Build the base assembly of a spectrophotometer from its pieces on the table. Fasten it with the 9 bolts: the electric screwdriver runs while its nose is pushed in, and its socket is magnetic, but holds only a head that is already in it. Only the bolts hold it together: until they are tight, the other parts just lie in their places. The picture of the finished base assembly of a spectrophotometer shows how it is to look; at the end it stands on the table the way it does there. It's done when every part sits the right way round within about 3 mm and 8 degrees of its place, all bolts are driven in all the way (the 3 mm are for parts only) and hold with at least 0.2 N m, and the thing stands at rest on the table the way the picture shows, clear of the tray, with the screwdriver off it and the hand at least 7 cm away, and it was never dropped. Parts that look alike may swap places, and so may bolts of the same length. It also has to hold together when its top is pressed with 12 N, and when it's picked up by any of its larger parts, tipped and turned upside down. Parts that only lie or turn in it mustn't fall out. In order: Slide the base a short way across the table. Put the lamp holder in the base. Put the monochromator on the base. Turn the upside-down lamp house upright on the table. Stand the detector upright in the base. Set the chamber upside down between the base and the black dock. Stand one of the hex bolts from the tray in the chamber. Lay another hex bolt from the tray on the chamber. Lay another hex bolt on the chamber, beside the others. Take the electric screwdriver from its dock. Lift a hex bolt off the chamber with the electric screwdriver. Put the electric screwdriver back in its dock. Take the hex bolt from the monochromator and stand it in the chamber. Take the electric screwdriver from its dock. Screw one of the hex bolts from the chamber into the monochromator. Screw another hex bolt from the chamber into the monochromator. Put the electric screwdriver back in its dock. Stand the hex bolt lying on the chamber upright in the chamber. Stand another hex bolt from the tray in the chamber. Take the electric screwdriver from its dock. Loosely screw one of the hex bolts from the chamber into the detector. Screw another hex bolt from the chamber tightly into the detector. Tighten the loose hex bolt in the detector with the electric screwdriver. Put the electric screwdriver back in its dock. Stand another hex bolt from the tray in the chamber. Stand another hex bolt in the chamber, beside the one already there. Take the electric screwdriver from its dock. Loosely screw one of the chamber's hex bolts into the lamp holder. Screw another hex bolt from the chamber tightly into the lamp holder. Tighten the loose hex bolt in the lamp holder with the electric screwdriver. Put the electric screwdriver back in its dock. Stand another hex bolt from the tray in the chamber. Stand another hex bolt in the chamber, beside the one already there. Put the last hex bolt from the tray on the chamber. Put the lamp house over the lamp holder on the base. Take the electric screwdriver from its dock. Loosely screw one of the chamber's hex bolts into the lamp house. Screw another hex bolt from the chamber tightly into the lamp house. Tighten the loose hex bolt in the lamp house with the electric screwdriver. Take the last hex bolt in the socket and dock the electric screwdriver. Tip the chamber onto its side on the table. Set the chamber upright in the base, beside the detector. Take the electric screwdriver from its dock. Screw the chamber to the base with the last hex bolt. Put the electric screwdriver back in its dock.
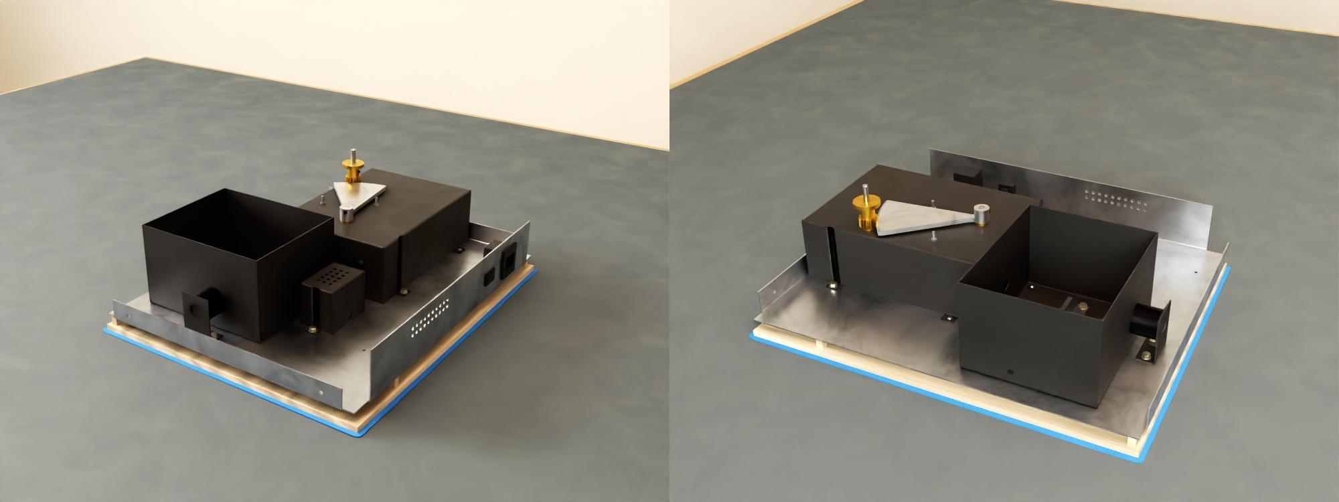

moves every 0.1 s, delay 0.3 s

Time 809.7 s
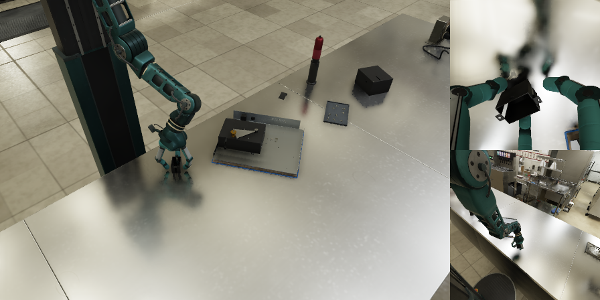C544 R455728471500600499588500548058t500463652i532519652m468519652e424636512

Rt500505500
Rt500505500i496498500m504498500
Rt500505500i496498500m504498500
Rt500505500i496498500m504498500
Rt500505500i496498500m504498500
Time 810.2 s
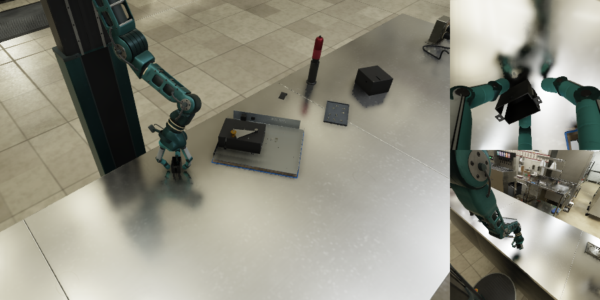C544 R455728471500600499588500548049t500468652i529517652m471517652e424636512

Rt500505500i496498500m504498500
Rt500505500i496498500m504498500
Rt500501500i496498500m504498500
Rt500499500i496498500m500500499
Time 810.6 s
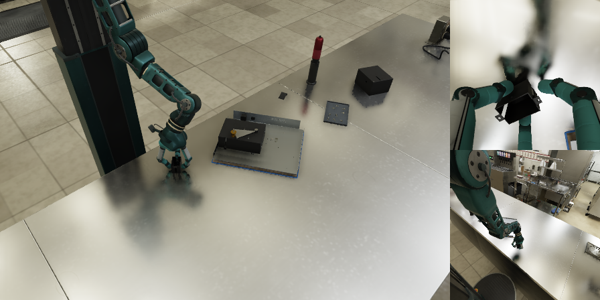C544 R455728471500600499588500548039t500474653i525514652m475514652e424636512

Ri496498500m500500499
Ri496498500
Ri496498500
Ri496498500
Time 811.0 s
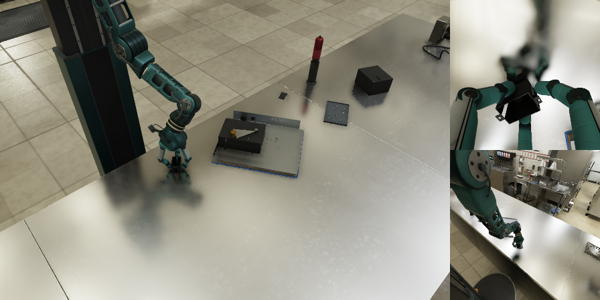C544 R455728471500600499588500548035t500474653i520512652m476514653e424636512

Ri496498500
Rt500502499i499500499
Rt500507497i493496496m507496497
Rt500513495i486492492m514492494
Rt500516493i482489489m519489491
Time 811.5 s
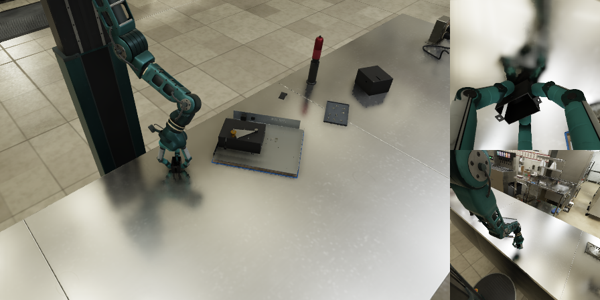C544 R455728471500600499588500548032t500474653i516509653m476514652e424636512

Rt500515494i483490490
R500499500i484491491
R500496500
R500492500
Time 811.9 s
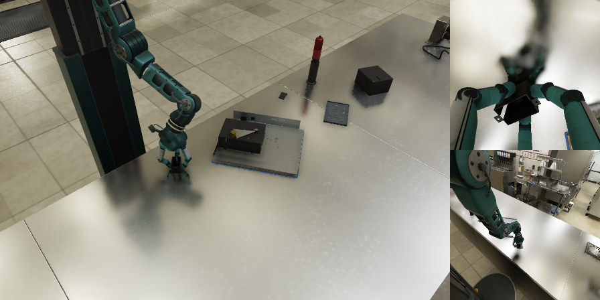C544 R455728471500600499588500548026t500477652i514508651m478513651e424636512

R500488500
R500485500
R500484500
R500485500
